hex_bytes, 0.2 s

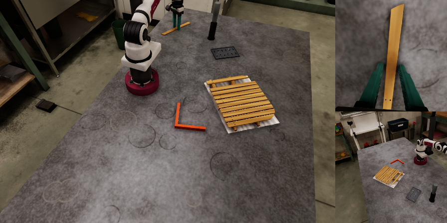R 61 730 1276, 0 100 0, -63 0 78, 32. Camera 745, 0 79 61, 100 0 0

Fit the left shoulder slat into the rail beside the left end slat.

7FC804823800800800782
